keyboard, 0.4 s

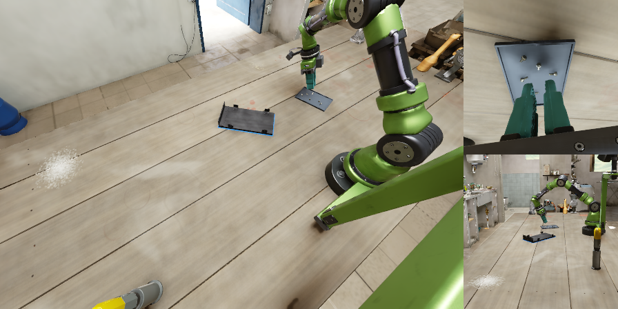R 357 474 654, 36 91 -21, 51 0 86, 14. Camera 531, 0 85 52, 100 0 0

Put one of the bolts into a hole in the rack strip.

> f9 w1 e10 l1
